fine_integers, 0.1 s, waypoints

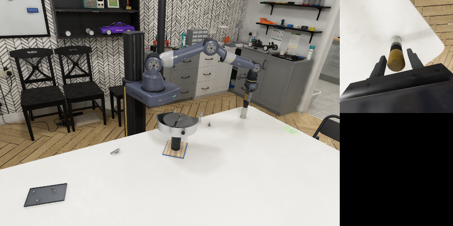R 476 516 156, 0 0 -100, -74 68 0, 55. Base. Camera 1184 -895 776, -64 61 -46, 67 74 5
47624,51552,15571,12608,-28735,22,5545,0,0,0

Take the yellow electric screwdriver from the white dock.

47500,51626,13775,12496,-28799,44,5545,-3,35,-2
